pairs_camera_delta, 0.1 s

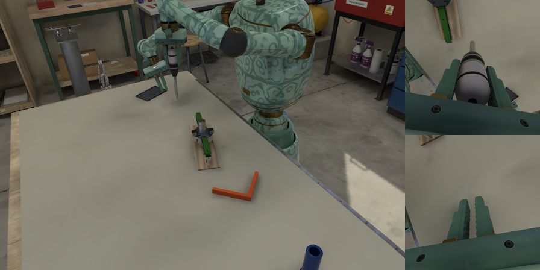R -187 -226 1518, 39 92 7, -92 39 5, 10. L -113 -286 1217, 4 82 57, -98 -9 19, 36. Base. Camera 779, -5 -82 -57

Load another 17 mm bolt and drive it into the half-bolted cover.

R: position x=-14 y=-15 z=+49 rotation rx=+14.5 ry=+2.4 rz=+3.5 | L: position x=+27 y=+24 z=-34 rotation rx=+0.0 ry=+0.2 rz=-0.3 grip=-35 | base forward=+0 left=+0 turn_left=+0.0
